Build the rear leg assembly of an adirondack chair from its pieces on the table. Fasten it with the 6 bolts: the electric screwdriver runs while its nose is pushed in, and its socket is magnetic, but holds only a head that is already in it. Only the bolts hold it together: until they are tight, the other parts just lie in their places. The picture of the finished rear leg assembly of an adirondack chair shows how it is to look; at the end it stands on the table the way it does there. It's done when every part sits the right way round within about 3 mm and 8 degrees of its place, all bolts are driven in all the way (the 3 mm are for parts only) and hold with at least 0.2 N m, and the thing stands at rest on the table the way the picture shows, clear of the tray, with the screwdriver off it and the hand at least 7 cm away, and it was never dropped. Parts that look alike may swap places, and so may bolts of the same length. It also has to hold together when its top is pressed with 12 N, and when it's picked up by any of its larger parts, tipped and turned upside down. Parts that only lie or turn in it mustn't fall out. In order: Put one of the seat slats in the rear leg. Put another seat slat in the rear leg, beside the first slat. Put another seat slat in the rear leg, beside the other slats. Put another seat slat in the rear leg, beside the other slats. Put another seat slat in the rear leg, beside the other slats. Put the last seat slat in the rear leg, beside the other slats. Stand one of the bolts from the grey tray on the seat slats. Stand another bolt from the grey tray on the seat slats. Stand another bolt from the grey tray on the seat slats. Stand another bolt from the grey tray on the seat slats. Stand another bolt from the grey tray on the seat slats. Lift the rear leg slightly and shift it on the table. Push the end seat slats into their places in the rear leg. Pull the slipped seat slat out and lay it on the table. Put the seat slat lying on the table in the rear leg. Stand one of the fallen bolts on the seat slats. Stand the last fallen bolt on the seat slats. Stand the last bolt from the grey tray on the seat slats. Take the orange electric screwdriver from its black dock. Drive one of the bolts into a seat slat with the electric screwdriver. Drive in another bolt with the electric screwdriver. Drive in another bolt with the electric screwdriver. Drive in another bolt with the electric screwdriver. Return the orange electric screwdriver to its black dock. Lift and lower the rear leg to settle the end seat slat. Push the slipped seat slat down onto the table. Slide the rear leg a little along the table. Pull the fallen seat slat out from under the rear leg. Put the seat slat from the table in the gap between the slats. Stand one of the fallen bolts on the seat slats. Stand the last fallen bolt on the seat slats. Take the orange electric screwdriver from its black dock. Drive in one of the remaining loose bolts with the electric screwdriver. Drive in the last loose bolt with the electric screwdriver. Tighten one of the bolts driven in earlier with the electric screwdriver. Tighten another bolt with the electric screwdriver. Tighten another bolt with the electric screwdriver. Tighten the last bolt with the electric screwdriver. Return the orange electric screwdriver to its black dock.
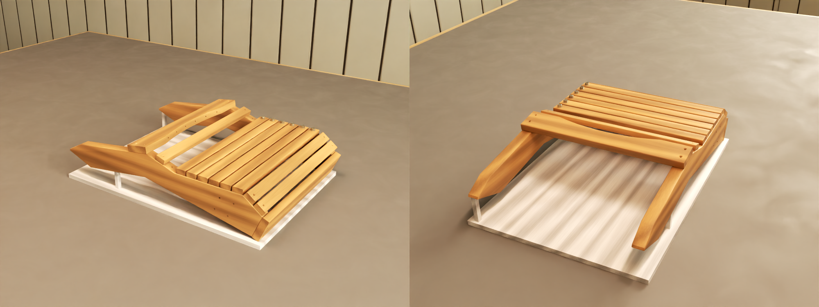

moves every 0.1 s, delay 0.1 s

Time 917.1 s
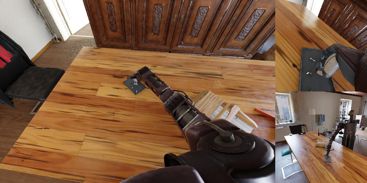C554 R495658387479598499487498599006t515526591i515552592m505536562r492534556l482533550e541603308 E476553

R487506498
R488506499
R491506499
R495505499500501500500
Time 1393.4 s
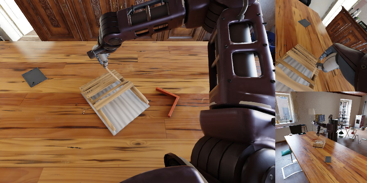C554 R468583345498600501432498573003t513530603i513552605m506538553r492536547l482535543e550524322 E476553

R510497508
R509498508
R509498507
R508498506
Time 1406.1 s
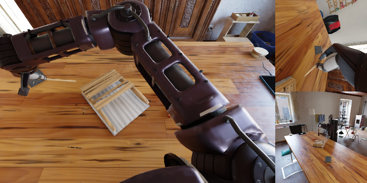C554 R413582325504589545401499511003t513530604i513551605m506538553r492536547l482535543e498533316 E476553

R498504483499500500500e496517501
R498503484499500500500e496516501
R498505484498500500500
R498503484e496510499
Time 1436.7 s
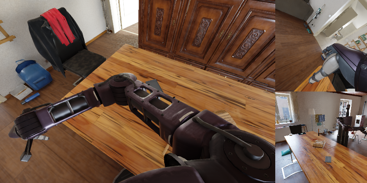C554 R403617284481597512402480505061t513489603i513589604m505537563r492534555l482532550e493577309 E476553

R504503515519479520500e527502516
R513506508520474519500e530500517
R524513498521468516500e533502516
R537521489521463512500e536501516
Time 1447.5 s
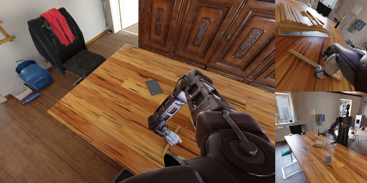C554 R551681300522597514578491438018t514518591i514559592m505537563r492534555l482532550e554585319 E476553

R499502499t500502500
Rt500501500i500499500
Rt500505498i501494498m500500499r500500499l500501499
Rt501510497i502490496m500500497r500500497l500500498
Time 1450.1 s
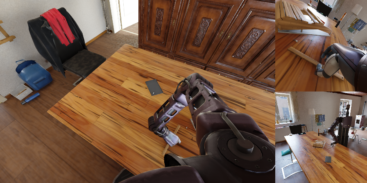C554 R551683300522597514578492438012t514522590i514557591m505536562r492534555l482533550e555587317 E476553

R500511499
R500509499
R499506499
hold
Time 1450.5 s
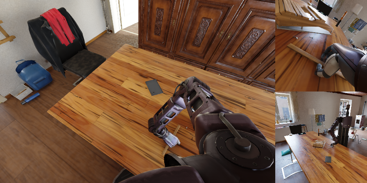C554 R552687300522597514578492438012t514522590i514557591m505536562r492534555l482533550e553590316 E476553

R499501499
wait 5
R499500500
R499501500
hold
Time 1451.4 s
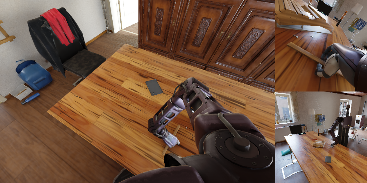C554 R551688300521597514578492438012t514522590i514557591m505536562r492534555l482533550e553591316 E476553

R500501499
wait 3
Rt500505500i500495500
hold
hold
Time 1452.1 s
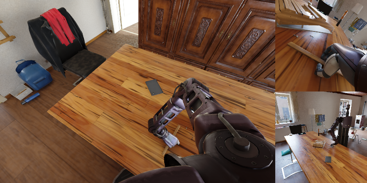C554 R552688300521597514578492438010t514524590i514555591m505536562r492534555l482533550e553591316 E476553

Ri500495500
Ri500495500
Rt500500501i501495500
Rt500499500i500499499
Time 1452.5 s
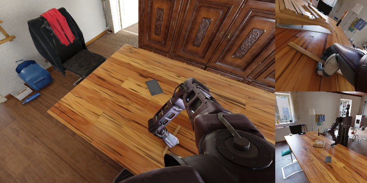C554 R552688300521597514578492438005t515526590i515550592m505536562r492534555l482533550e553591316 E476553

R499501500t501502498i501497497m500500498r500500498l500500498
R499501500t501505497i501495496m500500497l501500498
Rr500500497
Rt501506498i501494498m500500497l501500498
Rt500506498m500500497r500500498
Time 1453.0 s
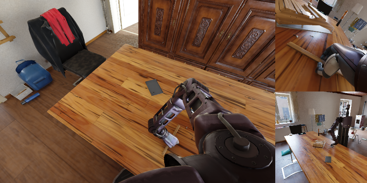C554 R552689300521597514578492438004t515526589i515549591m505536559r492534553l483533548e553591316 E476553

Rr500500498l500500498
Rm500500497r500500498l500500498
Rr500500498
R499501500m500500498r500500498l500500498
Rm500500498r500500498
Rr500501498l500501498
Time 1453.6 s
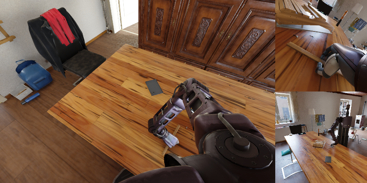C554 R552689300522597514578492438004t515527589i516549591m505537555r492533550l482533545e553591316 E476553

Rm500501498
hold
Rr499501499l500501499
hold
hold
Rt501506498r500501499
hold
hold
Rr500501500
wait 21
R499500500
R499497500
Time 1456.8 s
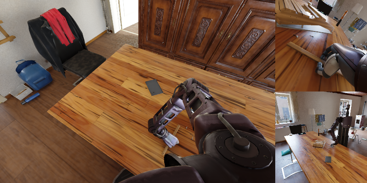C554 R552689300522597514578492438005t515527589i516549591m505538553r492536547l482535543e553591316 E476553

R499493499
R500487499
R500481499
R500474499
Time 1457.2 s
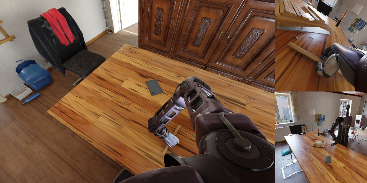C554 R551685300521597514578492438004t515527590i516549591m505538553r492536547l482535543e554589316 E476553

R500468499
R500464500
R499462500
R503465501500502499500
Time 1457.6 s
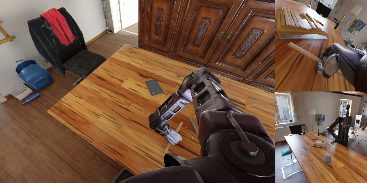C554 R552673300521597514578492438004t515527590i516549591m505538553r492536547l482535543e559581319 E476553

R510470501500504499500
R522477502499507499500
R533484502499510500500e534479490
R542490504499512499500
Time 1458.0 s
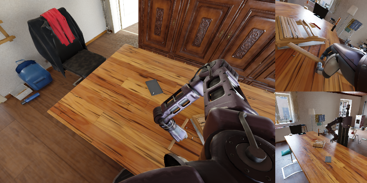C554 R557662301523597512574491433004t515527590i516549591m505538553r492536547l482535543e568572319 E476553

R546493506499513499500
R548494507498514499500
R549495507498514500500
R548496507498514500500
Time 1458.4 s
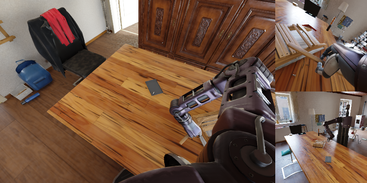C554 R575659303525597506561489421004t515527590i516549591m505538553r492536547l482535543e582565312 E476553

R548497507499514499500
R547498507499514499500
R547497506499514499500e519500478
R548497507498515500500
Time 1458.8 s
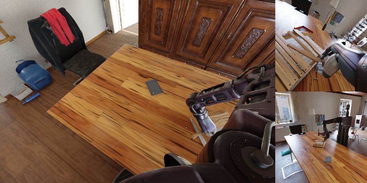C554 R594658306525597499545488411004t515527590i516549591m505538553r492536547l482535543e593562303 E476553

R548497506498514500500
R545500506499513500500t501507497i501493497
R540502505500512500500
R531506503500509499500
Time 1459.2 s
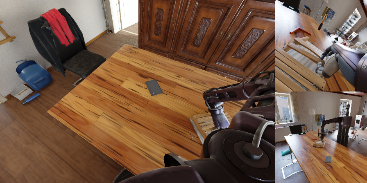C554 R613658308524597492527485405004t515527590i515549592m505538553r492536547l482535543e597563298 E476553

R519511501500505499500
R509515500500502500500
R503514500500501500500
R500510500
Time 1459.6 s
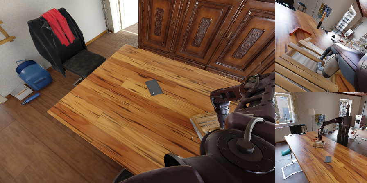C554 R621663309523597490520485403004t515527590i515549592m505538553r492536547l482535543e594568300 E476553

R499505500
hold
hold
R499499499
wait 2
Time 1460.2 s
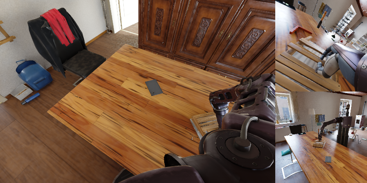C554 R621665309523597490520485403004t515527590i515549592m505538553r492536547l482535543e592571301 E476553

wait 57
Ri501493496
hold
hold
hold
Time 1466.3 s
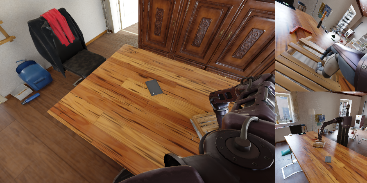C554 R621665309523597490520485403004t515527590i515549592m505538553r492536547l482535543e592571301 E476553

hold
Rt500507497
hold
hold
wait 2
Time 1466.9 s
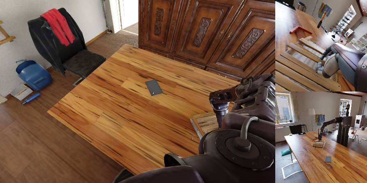C554 R621665309523597490520485403004t515527590i515549592m505538553r492536547l482535543e592571301 E476553

hold
R499500499499500501500
R499502499499499502500
R499505500498498503500
R500508501497497503500
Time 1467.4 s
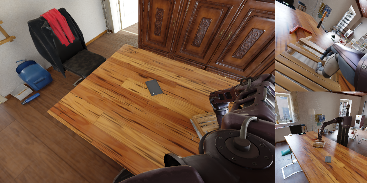C554 R621666309522597489520484403004t515527590i515549592m505538553r492536547l482535543e592571301 E476553

R500509501498498503500
R499509500499499502500
R499506499
R499504499
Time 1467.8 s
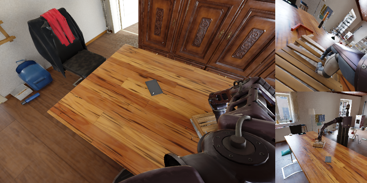C554 R621669309518597487524483404004t515527590i515549592m505538553r492536547l482535543e589576302 E476553

R499503499
hold
hold
hold
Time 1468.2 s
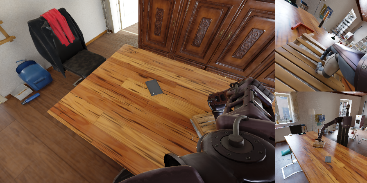C554 R621671309518597487524483404004t515527590i515549592m505538553r492536547l482535543e588578302 E476553

hold
hold
hold
R499500500
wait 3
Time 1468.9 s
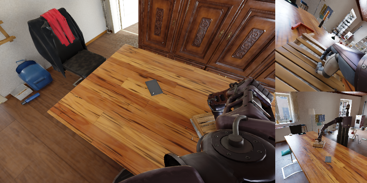C554 R621671309518597487524483404004t515527590i515549592m505538553r492536547l482535543e588578302 E476553

hold
hold
hold
R499499499
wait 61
R499498500500501500500
hold
R499499500
R499500500
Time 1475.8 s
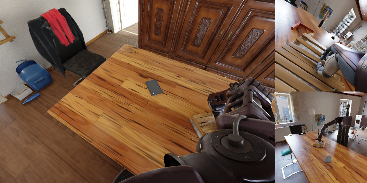C554 R621671309518597487523483404004t515527590i515549592m505538553r492536547l482535543e588578302 E476553

R499501500
hold
hold
hold
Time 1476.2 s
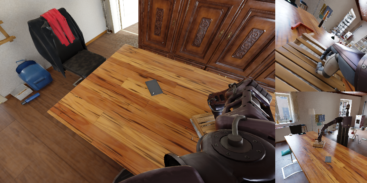C554 R621671309518597487523483404004t515527590i515549592m505538553r492536547l482535543e587579303 E476553

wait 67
R499499499
hold
R499498499
hold
hold
hold
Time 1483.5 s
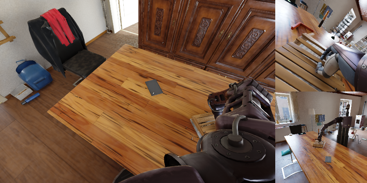C554 R621671309518597487523483404004t515527590i515549592m505538553r492536547l482535543e587578303 E476553

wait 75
R500499499500501500500
hold
hold
R499500499
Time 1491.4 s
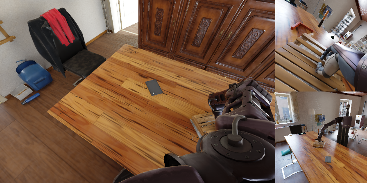C554 R621671309518597486522483404004t515527590i515549592m505538553r492536547l482535543e587579302 E476553

hold
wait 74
Rt500506498i501494497
Rt500503499i500497499
R498498500t500499500i500501500
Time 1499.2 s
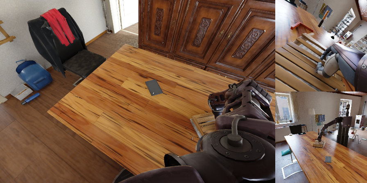C554 R621671309518597487522483404004t515526590i515549592m505538553r492536547l482535543e587579302 E476553

Rt500498500i500502500
hold
Rt500501500i499503500m500499502r500500501l500500501
Rt500499500i499504500m500500505r500497503l500498504
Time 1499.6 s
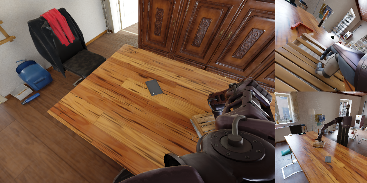C554 R621671309518597486522483404007t515525590i515550592m505538553r492536547l482535543e587579302 E476553

Rm500500505r500499504l500499503
Rm500500505r500497504l501498503
Rm500500505r500500505l501500504
R499498500
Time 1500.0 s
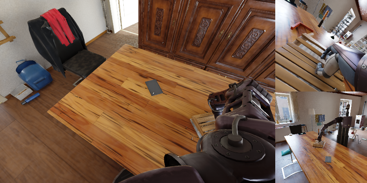C554 R621671309518597486522483404009t514524590i515554592m505537558r492534551l482533546e587579302 E476553

R498497501m500500502
R498496502m500500501r500500502l500500501
R498495502m500500501
R499494502
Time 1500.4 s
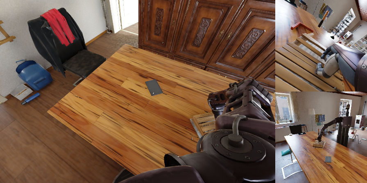C554 R621671310518597487522483404009t514524590i514554592m505537561r492534555l482533549e587578303 E476553

R499493502
R499491501
R499489500
R499487499
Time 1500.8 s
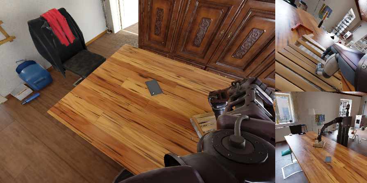C554 R621668311518597486522483404009t514524590i514554592m505537562r492534556l482533550e588576303 E476553

R499490499
hold
hold
hold
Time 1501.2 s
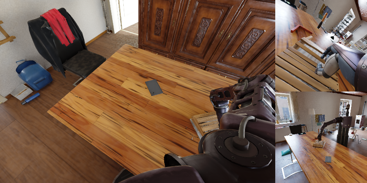C554 R621665311518597487522483404009t514524590i514554592m505537562r492534556l482533550e591572302 E476553

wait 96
R499498499
R499493499
R499485499e500488500
R499477500e498480501
R499471499e497474501
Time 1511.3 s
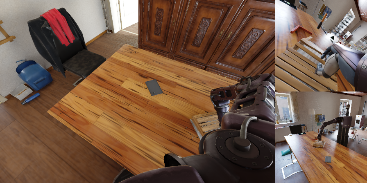C554 R621663311518597486522483404009t514524590i514554592m505537562r492534556l482533550e591571302 E476553

R498468499e498471500
R499466499e498469500
R499467499e497471500
R499472499e496476499
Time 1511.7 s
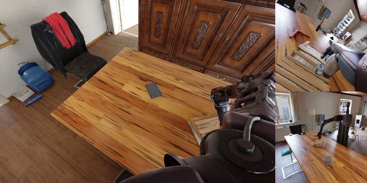C554 R621662311518597486522483404009t514524590i514554592m505537562r492534556l482533550e592569302 E476553

R499480499e495484499
R499489499
R499496499
hold
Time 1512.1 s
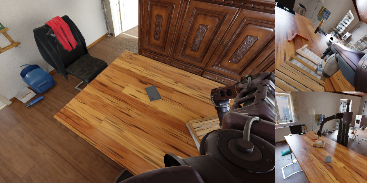C554 R621663311518597486522483404009t514524590i514554592m505537562r492534556l482533550e591570302 E476553

hold
hold
hold
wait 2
R497500500
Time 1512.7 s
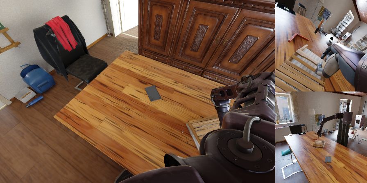C554 R621662311518597487522483404009t514524590i514554592m505537562r492534556l482533550e591570302 E476553

R490503504503502502500
R476509512507504505500
R459515522513507509500
R439519533518511514500e492500509
